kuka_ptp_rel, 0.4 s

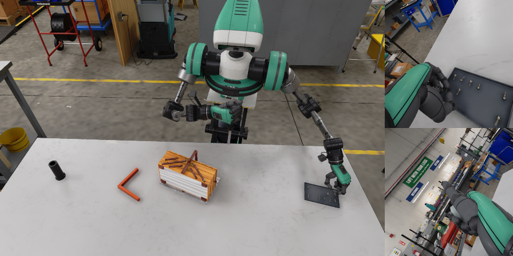R joints 52 15 -29 103 113 -51 45, 443 87 428, -62 75 23, 78 62 10, 0, tips 68 95 79, 22 33 71, 5 30 61, -11 28 58, -27 37 69. L joints -2 43 23 103 28 -69 48, 471 539 23, 16 -13 -98, -64 -77 0, 1, tips 18 -36 106, 18 -59 107, 6 -44 74, -10 -41 66, -21 -39 59. Torso joints 205. Base. Camera 1273 101 1053, -70 -19 -69, -26 97 -1

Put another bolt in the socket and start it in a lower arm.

L: PTP_REL {A1 2.29, A2 -2.06, A3 -2.48, A4 0.63, A5 -7.11, A6 -3.62, A7 8.03}
